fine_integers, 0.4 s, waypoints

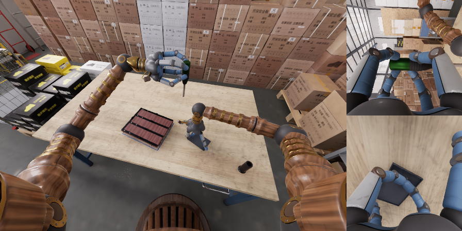R 599 -148 20, 0 0 -100, 58 -81 0, 0, tips 0 -8 162, 134 0 167, 0 8 162, -136 0 166. L 636 -53 530, -17 -98 -1, -72 13 -68, 38, tips 0 30 176, 30 2 177, -1 -28 176, -28 -2 176. Base. Head 0 50. Camera 115 0 834, 64 0 -77, 0 -100 0
59866,-14782,1968,29901,9559,-12,0,0,-790,16195,13442,24,16669,-14,758,16205,-13605,40,16603,63643,-5275,53024,5889,-17612,16128,3826,0,3033,17624,2990,212,17654,-109,-2754,17647,-2777,-237,17645,0,0,0,6,8736

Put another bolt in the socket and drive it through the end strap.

59850,-14807,3579,29900,9559,-10,0,0,-793,16096,13404,23,16696,-17,672,16102,-13924,37,16336,63662,-7329,53034,5874,-17581,16136,2373,-300,933,16429,-12,-1795,15752,1793,345,15642,158,1747,15729,1,2,-4,-22,8755
